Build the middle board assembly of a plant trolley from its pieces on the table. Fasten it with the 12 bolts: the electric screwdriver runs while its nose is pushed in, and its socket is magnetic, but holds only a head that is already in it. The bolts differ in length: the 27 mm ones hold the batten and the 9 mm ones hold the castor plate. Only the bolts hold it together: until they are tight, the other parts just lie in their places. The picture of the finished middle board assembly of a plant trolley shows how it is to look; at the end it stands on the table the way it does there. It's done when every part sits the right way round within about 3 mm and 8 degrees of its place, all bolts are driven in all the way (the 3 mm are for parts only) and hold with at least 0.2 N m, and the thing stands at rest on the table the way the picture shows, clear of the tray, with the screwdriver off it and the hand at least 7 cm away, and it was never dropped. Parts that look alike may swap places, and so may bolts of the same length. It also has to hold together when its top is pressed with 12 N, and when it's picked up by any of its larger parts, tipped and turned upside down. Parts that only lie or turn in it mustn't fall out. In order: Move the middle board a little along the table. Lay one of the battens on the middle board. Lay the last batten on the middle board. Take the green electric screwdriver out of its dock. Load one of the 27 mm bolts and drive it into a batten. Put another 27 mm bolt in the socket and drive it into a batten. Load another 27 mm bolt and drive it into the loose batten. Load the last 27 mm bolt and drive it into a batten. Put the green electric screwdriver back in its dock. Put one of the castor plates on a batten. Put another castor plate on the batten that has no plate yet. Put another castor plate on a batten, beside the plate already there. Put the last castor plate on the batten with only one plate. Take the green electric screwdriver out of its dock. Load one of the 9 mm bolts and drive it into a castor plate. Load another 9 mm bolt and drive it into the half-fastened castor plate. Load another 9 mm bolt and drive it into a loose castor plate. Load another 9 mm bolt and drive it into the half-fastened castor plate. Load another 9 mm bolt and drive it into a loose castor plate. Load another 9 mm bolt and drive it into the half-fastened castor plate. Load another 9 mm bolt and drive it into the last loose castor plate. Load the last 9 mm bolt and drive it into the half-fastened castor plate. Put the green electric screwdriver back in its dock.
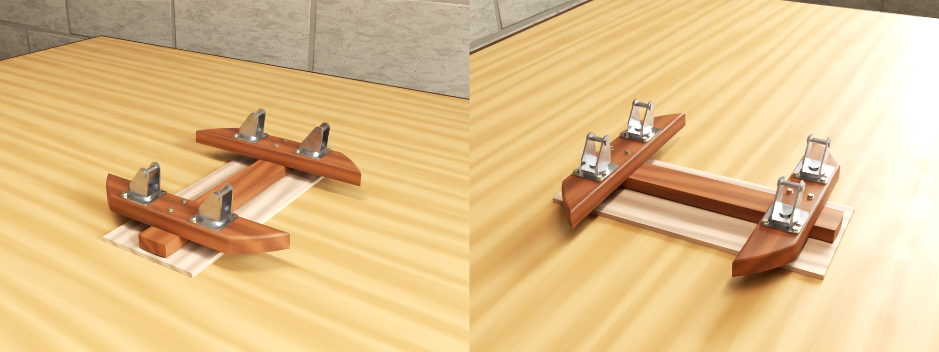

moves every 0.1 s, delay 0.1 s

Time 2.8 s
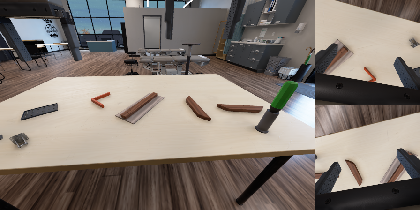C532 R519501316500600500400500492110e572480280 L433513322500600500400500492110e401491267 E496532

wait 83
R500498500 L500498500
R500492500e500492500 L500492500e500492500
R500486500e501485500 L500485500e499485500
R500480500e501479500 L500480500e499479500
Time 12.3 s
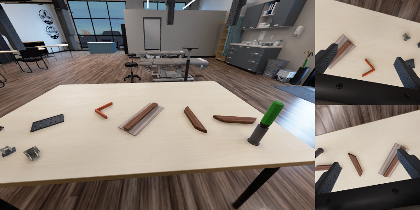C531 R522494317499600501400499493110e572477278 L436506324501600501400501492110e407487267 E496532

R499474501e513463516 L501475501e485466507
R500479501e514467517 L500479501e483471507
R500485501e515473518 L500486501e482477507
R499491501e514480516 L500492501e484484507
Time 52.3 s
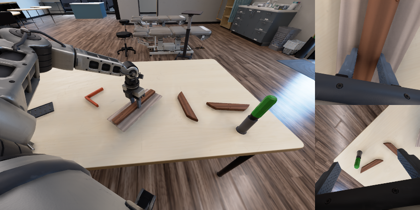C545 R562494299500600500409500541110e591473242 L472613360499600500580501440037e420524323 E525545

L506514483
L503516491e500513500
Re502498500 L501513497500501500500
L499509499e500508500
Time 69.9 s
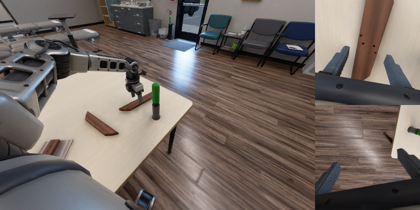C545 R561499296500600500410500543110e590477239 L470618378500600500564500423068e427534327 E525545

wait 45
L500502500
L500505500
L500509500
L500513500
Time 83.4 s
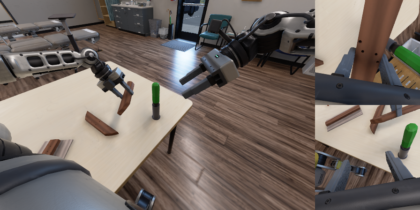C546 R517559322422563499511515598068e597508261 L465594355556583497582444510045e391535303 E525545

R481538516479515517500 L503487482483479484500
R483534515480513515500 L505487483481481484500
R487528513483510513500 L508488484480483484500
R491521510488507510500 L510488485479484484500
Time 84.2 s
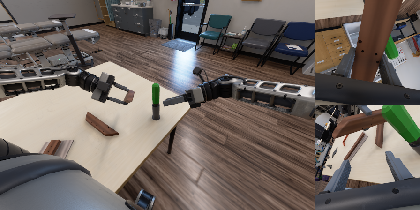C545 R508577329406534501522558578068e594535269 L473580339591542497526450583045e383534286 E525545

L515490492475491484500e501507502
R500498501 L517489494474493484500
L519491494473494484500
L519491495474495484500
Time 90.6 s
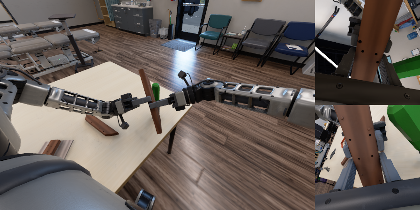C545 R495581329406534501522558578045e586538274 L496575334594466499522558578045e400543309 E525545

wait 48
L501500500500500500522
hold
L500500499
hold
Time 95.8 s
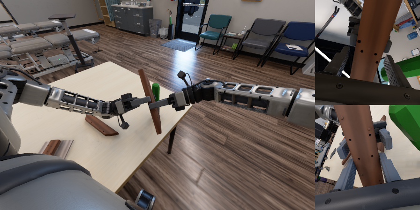C545 R495581329406535500521558579045e585538274 L496575334594466499522558578067e400543309 E525545

L498500500
L496501500
L491503500
L485506500
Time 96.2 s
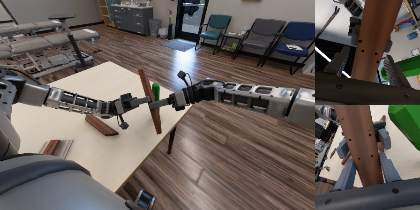C545 R495581329406535500521558579045e585538274 L495575333594466499522558578067e399543309 E525545

L481506500
R500498500 L479503500
R501494500 L480498500
R500486500 L485493499
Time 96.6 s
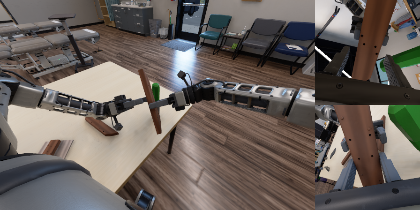C545 R495581329406535500522558578045e585538274 L488577334594466499522558578067e397542306 E525545

R500478500 L491490500
R500473500 L496488500
R500473500 L499490500
R500478500
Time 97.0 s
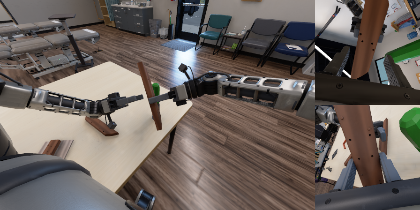C545 R495573329406535500522558579045e587532273 L483573334594466499522558578067e393540302 E525545

R500485500
hold
hold
R500500500
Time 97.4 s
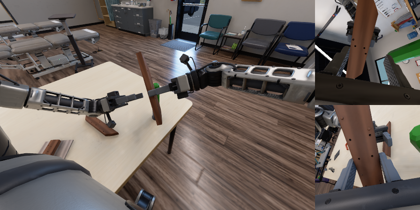C545 R495566329406535500522558579045e587528273 L483572334594466499522558578067e392540302 E525545

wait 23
R499500500 L499500500 B496500503
R498500500 L497500500 B488500507
R494499499501499500500 L494499499500499500500 B478500512
R492499498501498500500 L492499498500498500500 B469500516
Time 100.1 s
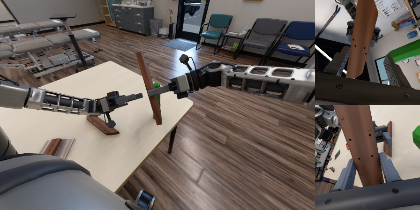C545 R493567328406534500521558578045e586529272 L482572333594466499522558578067e391539300 E525545

R491499498500498500500 L491500498500498500500 B462499521
R492499499500498500500 L491500498500498500500 B455499525
R492499499500498500500 L492500498500498500500 B448498529
R492499499 L492500498500498500500 B443498532
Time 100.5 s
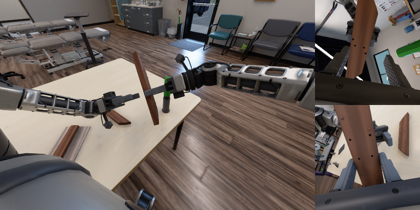C545 R483561324406535494516558580045e575523271 L471566327594466506516558580067e381533285 E525545

R493499499500499501500 L493500498500498500500 B438498535
R494500500500499501500 L494500499 B434498536
R495500500500499500500 L494499499500499500500 B432498538
R496499499 L496499499500499500500 B430498539
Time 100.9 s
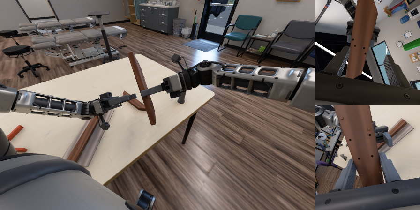C545 R480567321406534491513558580045e574531270 L469573324594466509514558580067e380539279 E525545

R498500500500499500500 L498500499 B430497539
B431497539
B433497538
R501500500 B435498536
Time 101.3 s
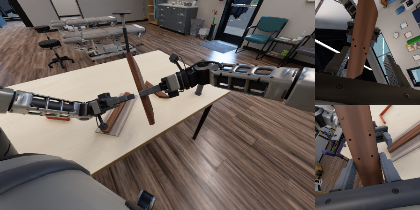C545 R484565325406534492514558580045e579529275 L472571328594466508515558580067e386537289 E525545

R503499500 L503500501 B439498534
R504499500500501500500e503495499 L505500501500501500500 B444499531
R505500501 L506500501e502502503 B451499528
R506501501500502500500 L506500501500501500500 B458499524
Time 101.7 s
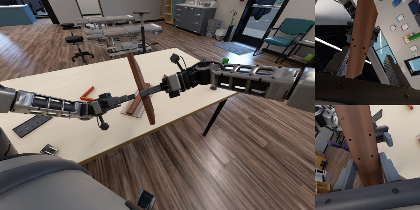C546 R486566325406534493515558580045e581529274 L474572328594466507516558580067e389537291 E525545

R508501501 L507500502500502500500 B465499520
R509498501500502500500e507494497 L508498502500502500500 B473500515
R509500500500502500500 L509501501500502500500e504502506 B481500510
R509501501e507498496 L509502502500502500500 B490500505
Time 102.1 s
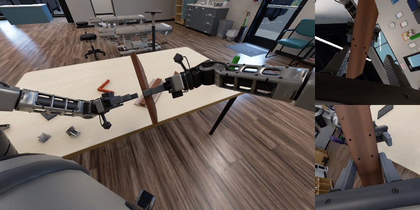C545 R486562329406535496518558579045e580525275 L474568332594466503518558579067e386535297 E525545

R509501501500502501500 L510501502500502500500
R508498501 L508498502500502500500
R505501500500501500500 L505501501
R502500500 L502500500
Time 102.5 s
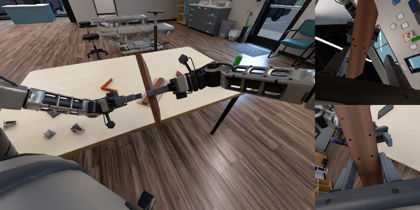C546 R492566329406534499520558579045e585529274 L480572333594466501521558578067e390540300 E525545

L501500500
hold
hold
hold
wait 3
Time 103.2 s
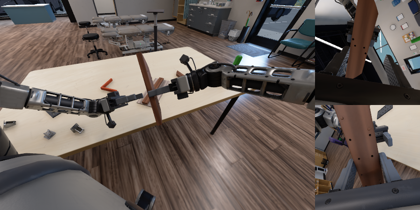C546 R492566329406534499520558579045e585528273 L480572333594466501521558578067e390540300 E525545

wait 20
R499500500 L499500500 B503500504
R496500500500499500500 L496500499500499500500 B509500513
R490500500500497500500 L490501499500497500500 B518500525
R484500500500496500500 L484501499500496500500 B526501537
R482500500500495500500 L481500498500495500500 B533502548
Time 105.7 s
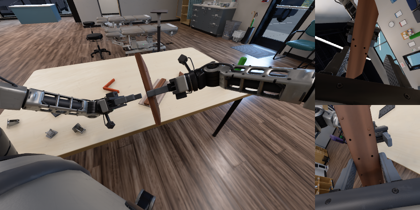C545 R492564327406534497518558580045e586526273 L481570330594466503519558579067e392537296 E525545

R482500499500495500500 L481500497500495500500 B540502557
R484500498500496500500 L483501496500496500500 B545502564
R487500498500496500500 L487501497500496500500 B549503570
R489500498500497500500 L489500497500497500500 B552504575
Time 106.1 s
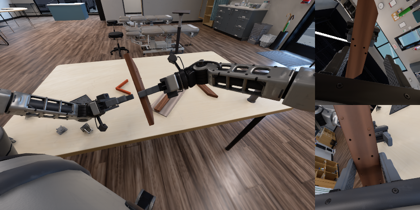C545 R479565332407535485508558581045e574529293 L467571334593466515508558581067e383535290 E525545

R490500499500498500500 L490500497500498500500 B554504577
R494500500500498501500 L493500498500498500500 B555504578
R497499499 B553504576
R499500500500500500500 B551503573
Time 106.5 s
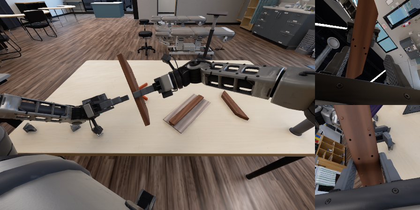C544 R482566335408534480504558582045e578530298 L470572336592466519505558581067e388535290 E525545

R502500500 L502500501500501499500 B547503568
R506500501500502500500 L506500502500502500500 B542503561
R509500502500503500500 L509500503500503500500 B536502552
R512499501500504500500 L512499503500503500500 B529501542
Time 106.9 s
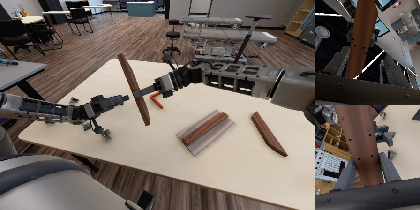C545 R479564328407534485508558581045e574528282 L466570331593466514509558581067e384534288 E525545

R515499501500504500500 L515499503500504500500 B522500531
R517499501500505500500 L517499503500505500500 B514500519
R518499501500505500500 L519500503500505500500 B505500508
R518499501500505500500 L518500502500505500500
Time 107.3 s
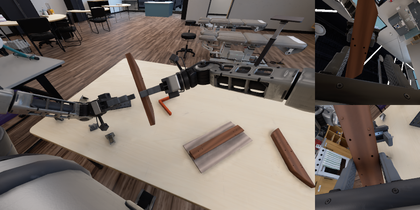C545 R487565329406534494516558580045e583528277 L475571333594466506516558579067e388538296 E525545

R514499500500504500500 L514499501500504500500
R509500500 L509500501
L505500501
hold
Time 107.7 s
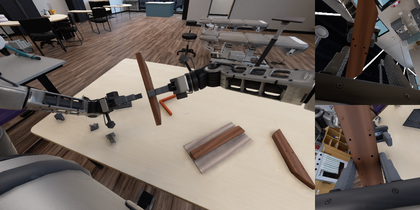C545 R493565329406534499520558579045e587528274 L481571333594466501520559578067e391539300 E525545

R500499500 L501500500500501500500
R501500500
L500500500
hold
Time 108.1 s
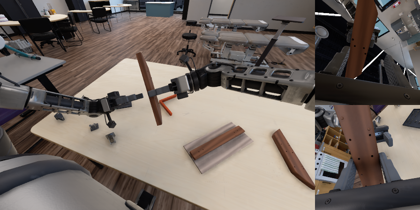C545 R493565329406534498520558579045e587528274 L482571333594466500521559578067e391539300 E525545

L500500500
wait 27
R501500500
R506502500500501498500
R513506500499502496500
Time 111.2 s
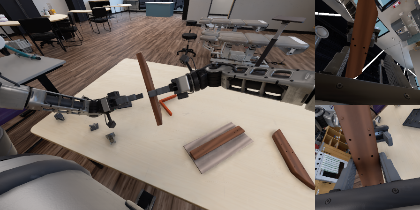C545 R494565329406535499520558579045e587528274 L482571333594466500521559578067e391539300 E525545

R524510499498503492500
R534515498497504488500
R543518497497505485500
R549520497496505484500
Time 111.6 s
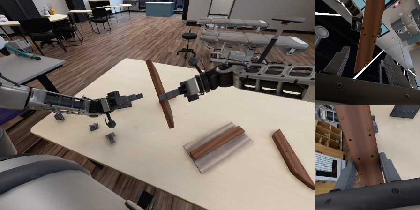C545 R505571328412548502533557576045e591524271 L482571333594466500521559578067e391539300 E525545

R551521497496505483500e511476487
R551521496496506482500
R552520496496506482500
R552520496496506483500
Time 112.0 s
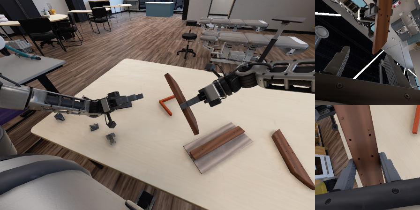C545 R527580327427569506553550569045e596514265 L482572333594466500521559578067e391539300 E525545

R552520497496506483500e506490491
R552520496496506482500e508498491
R553520497496506482500e511504491
R553519496496506482500e511508492
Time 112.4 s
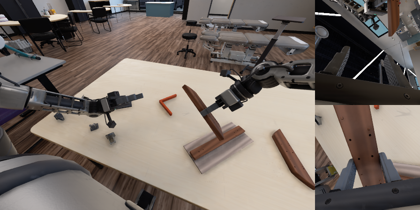C545 R553590325451587507572536559045e601510260 L482571333594466500521559578067e391539300 E525545

R553519497496506482500e510510493
R553520496496506483500e510512494
R553519496496506483500e509514495
R552520495496506483500e508515496
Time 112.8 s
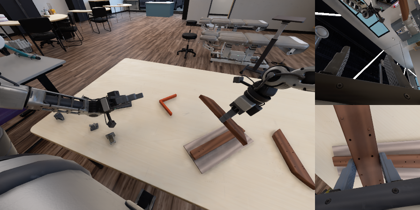C545 R576598323476597504584519550045e605515257 L482571333594466500521559578067e391539300 E525545

R548520496496505484500
R542520496497504486500e503513500
R531522497498503489500
R521523498499503492500
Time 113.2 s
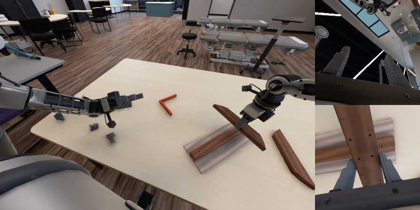C545 R595607322496600501590503544045e607522257 L482571333594466500521559578067e391539300 E525545

R511522499
R504520500
R501515500500500500500
R499510500e500511501
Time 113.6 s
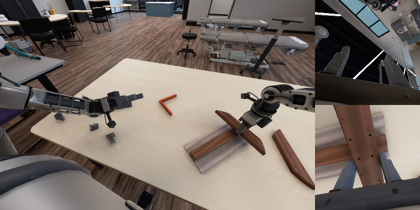C545 R598615321500600500590500543045e606525258 L482571333594466500521559578067e391539300 E525545

R499504500 Le500500500
hold
hold
hold
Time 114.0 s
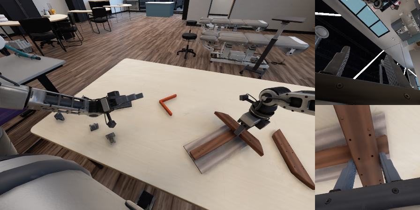C545 R597617321500600500590500543045e606527258 L482571333594466500521559578067e391539300 E525545

hold
hold
hold
hold
hold
hold
hold
hold
R500500500
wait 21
R500500500
R500501500
R500503500
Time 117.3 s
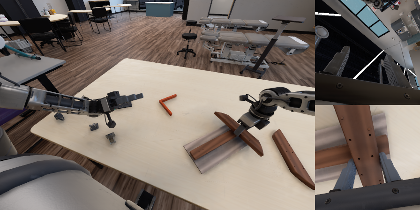C545 R597617321500600500590500543045e606528258 L482571333594466500521559578067e391539300 E525545

R501504500
R501504500
R500503500
R500503501
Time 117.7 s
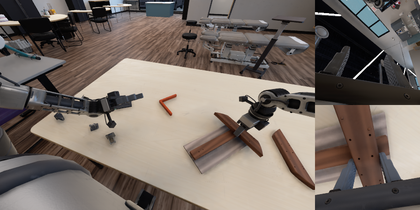C545 R598619321500600500590500543045e606529259 L482571333594466500521559578067e391539300 E525545

hold
hold
R499500500
hold
hold
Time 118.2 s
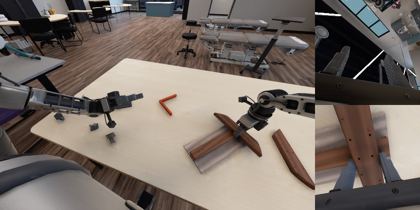C545 R598620322500600500590500543045e605529259 L482571333594466500521559578067e391539300 E525545

R500500499
hold
R501500500
R500501501
hold
R500501500
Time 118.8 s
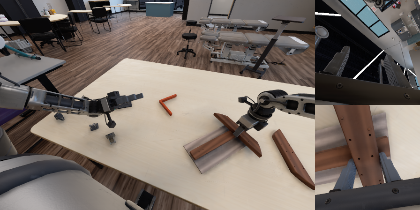C545 R598620321500600500590500543045e605530259 L482571333594466500521559578067e391539300 E525545

hold
hold
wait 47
R500501500500500500519
hold
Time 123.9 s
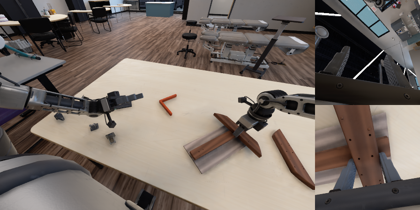C545 R598620321500600500590500543059e605530259 L482571333594466500521559578067e391539300 E525545

hold
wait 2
R500497500
R500493500
R500487500
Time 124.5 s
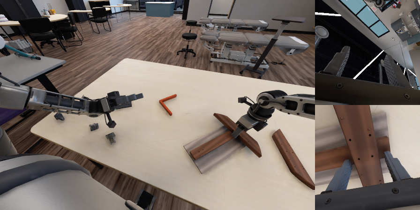C545 R598620321500600500590500543064e605529259 L482571333594466500521559578067e391539300 E525545

R501480500
R506477498500502500500
R513478493500506500504
R523485488500510500500
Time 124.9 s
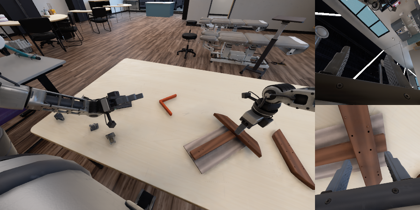C545 R599612321500600500591500542064e607525257 L482571333594466500521559578067e391539300 E525545

R533493484500514500500
R539500481499517500500e516506478
R543503479499518500500
R546505478500519500500
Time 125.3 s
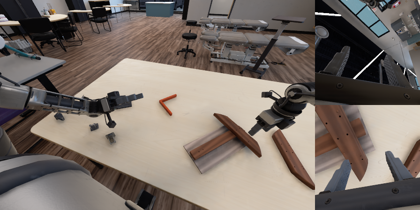C545 R614608314500600500598500520068e615525247 L482571333594466500521559578067e392538300 E525545

R546505478500520500500
R544507479500519500500
R541509480500517500500
R533511483500514499500
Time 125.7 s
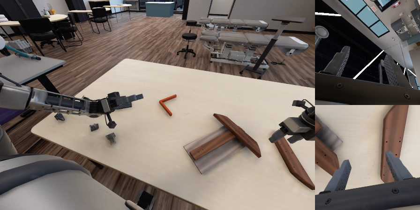C545 R633612304500600500600500491068e619529239 L482572333594466500521559578067e392539300 E525545

R524512488500510499500
R515511493500506500500
R506509498
R501507500
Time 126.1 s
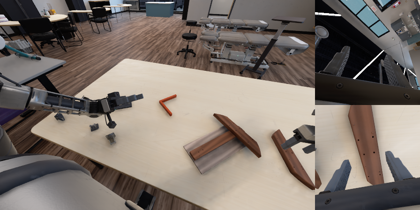C545 R642616300500600500598500478068e619531238 L482572333594466500521559578067e392539300 E525545

hold
hold
hold
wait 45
R500502500
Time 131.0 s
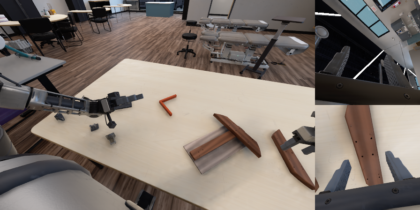C545 R643618300500600500598500478068e619532239 L482572333594466500521559578067e392539300 E525545

R500505500
R500509500
R500512500
R500514500
